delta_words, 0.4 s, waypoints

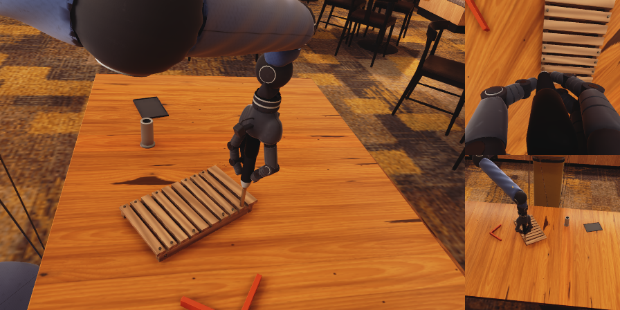R 99 558 713, -6 100 -2, -66 -3 76, 15, tips 0 -19 174, 15 23 177, -15 14 175. Base. Camera 708, 6 58 81, 100 -10 0

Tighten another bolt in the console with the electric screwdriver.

R left 3 up 2 near 4 tipaway 1 tipright 1 close 15t500518493i500482494m500491497 B500500499
